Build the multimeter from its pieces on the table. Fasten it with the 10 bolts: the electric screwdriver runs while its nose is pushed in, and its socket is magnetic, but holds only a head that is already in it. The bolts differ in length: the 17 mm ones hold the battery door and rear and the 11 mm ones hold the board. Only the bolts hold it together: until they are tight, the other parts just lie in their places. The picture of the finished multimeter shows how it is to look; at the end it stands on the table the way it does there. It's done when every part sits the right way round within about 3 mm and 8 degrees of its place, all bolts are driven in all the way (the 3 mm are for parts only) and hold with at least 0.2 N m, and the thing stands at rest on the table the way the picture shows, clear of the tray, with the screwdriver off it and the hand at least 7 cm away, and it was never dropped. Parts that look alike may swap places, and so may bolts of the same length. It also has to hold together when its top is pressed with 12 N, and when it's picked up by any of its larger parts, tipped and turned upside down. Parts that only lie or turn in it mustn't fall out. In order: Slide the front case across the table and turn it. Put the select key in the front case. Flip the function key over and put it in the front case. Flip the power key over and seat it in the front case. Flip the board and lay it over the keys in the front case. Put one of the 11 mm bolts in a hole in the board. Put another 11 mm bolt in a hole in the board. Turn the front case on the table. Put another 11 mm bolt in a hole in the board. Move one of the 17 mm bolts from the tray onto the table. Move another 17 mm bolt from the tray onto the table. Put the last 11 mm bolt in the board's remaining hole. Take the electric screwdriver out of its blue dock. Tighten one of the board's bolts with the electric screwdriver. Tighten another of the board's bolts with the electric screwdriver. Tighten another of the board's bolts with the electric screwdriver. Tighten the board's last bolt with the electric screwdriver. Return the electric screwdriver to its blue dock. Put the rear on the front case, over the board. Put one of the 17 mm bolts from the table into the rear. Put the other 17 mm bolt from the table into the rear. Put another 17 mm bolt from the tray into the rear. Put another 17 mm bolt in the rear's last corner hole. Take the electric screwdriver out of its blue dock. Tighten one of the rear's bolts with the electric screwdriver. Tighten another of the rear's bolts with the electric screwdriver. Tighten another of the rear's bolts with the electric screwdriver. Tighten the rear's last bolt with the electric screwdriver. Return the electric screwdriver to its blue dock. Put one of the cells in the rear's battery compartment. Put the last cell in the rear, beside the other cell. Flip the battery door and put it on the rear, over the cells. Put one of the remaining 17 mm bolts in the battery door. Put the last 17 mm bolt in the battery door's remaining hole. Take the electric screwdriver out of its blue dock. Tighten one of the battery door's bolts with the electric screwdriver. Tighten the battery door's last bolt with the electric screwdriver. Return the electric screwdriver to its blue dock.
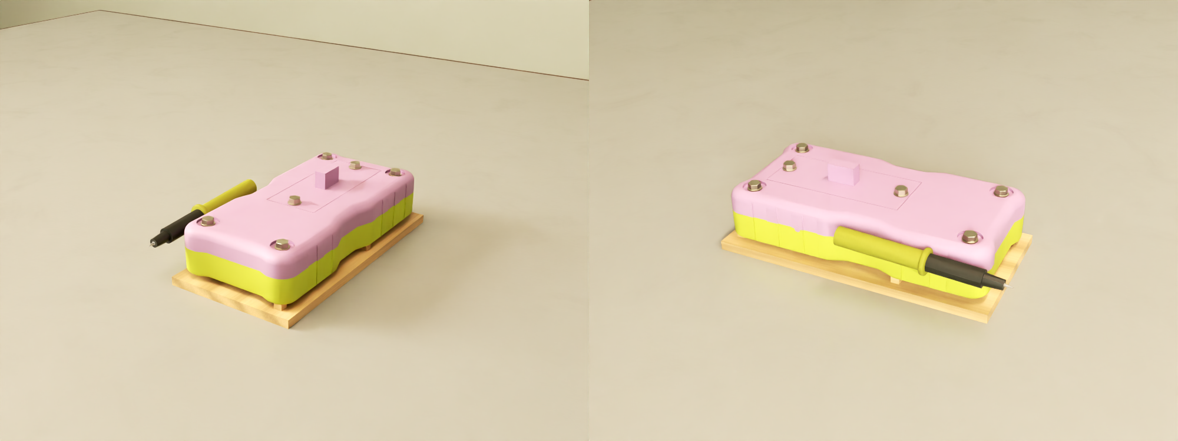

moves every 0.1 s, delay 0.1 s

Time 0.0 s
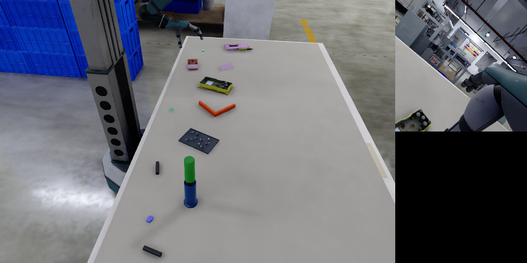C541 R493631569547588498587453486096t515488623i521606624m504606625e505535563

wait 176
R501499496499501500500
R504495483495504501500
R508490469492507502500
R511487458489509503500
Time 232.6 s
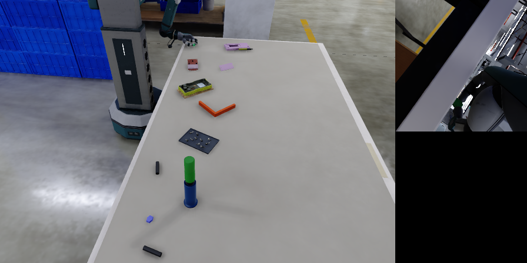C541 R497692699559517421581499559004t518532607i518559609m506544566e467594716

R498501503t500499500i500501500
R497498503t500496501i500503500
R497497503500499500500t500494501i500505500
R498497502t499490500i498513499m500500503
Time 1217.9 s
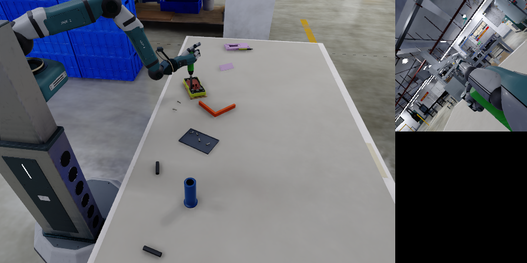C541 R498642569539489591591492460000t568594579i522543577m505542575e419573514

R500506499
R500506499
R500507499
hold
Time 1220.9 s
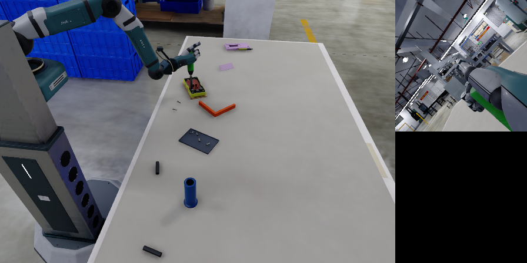C541 R497642571539492592591490461000t568594579i522543576m505542575e418573515

R491511527485497496500
R490514529483497496500
R490517529482497496500
R490519528482496496500
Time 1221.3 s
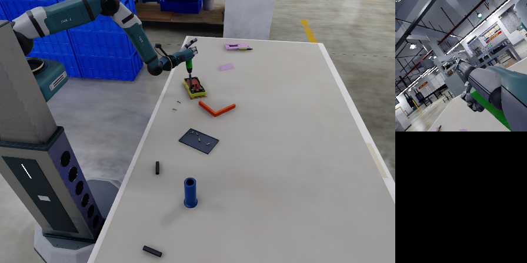C541 R494645580536508593592478467000t568594579i522543576m505542575e416572518

R491520525483496497500
R493515518488497498500
R496507508494498499500
R498501502
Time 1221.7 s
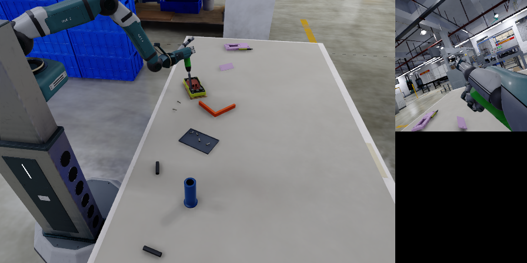C541 R491652590532527591592468477000t568594579i522543576m505542575e414573522

R498497501
R499491498502500501500
R501482494504501501500
R504477486508502502500
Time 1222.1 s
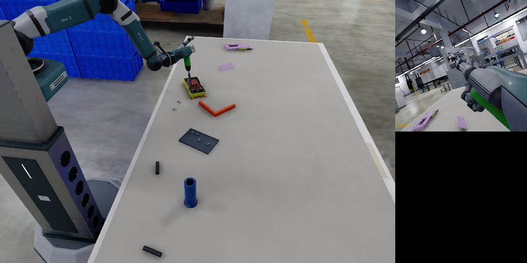C541 R491650590532527591592468477000t567594579i522542576m505542575e413572522

R506479479512503503500
R508481475515504504500
R509481474516503504500
R509480474516503504500
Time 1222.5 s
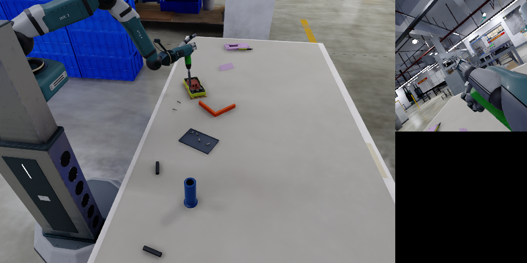C541 R493641581535512593592477468000t567594579i522542576m505542575e414567519

R509480474516503504500
R508483476515502503500
R507485480512502502500
R504490487508501501500
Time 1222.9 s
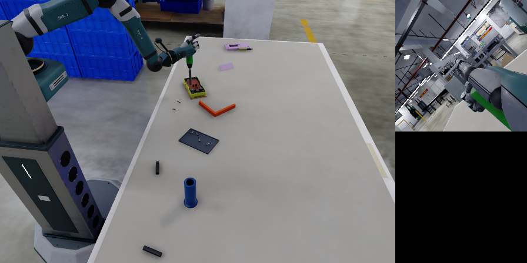C541 R497633571538492592591490461000t567594579i522542576m505541574e416564514

R502495494
hold
hold
R500500500
hold
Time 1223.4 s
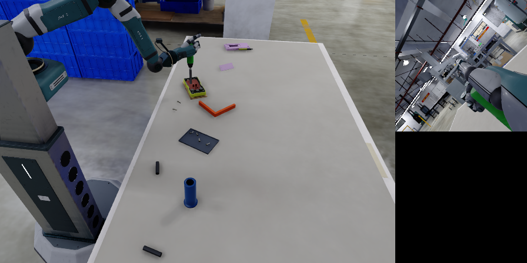C541 R498631569539488591591492460000t567594579i522542576m505541574e417564513

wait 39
R499500502
R496501514500498501500
R493504528500495501500
R489506540499494500500
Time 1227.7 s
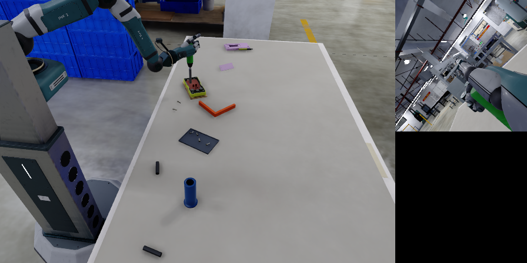C541 R497631571538488592592492461000t567594579i522542576m505541574e416564514

R487507546499493500500
R488506543499493500500
R490505535499495500500
R494502521499497500500
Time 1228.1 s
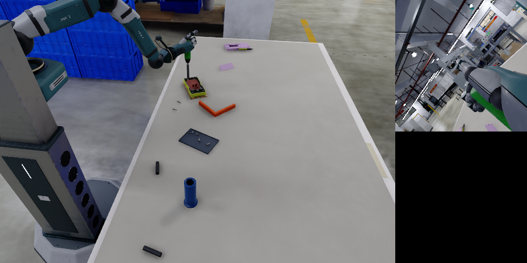C541 R492634590528488595595492471000t567594579i522542576m505541574e413570521

R497501508
hold
hold
hold
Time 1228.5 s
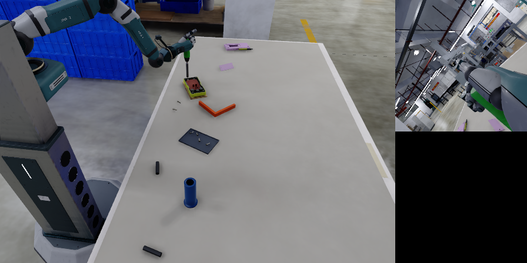C541 R491635594527488596596492472000t567594579i522542576m505541574e412572523

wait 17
R500503500500500499500
R500508500501500499500
R500509500501500499500
R500506500
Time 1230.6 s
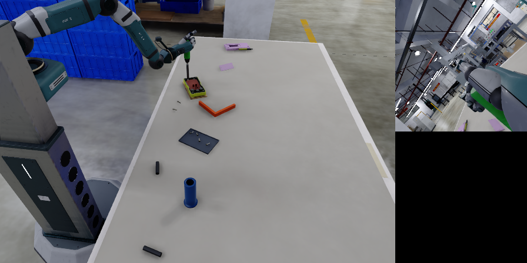C541 R491637594526487596596492472000t567594579i522542576m505541574e413574524

R500503500
R499503500
R500503500
R500504500
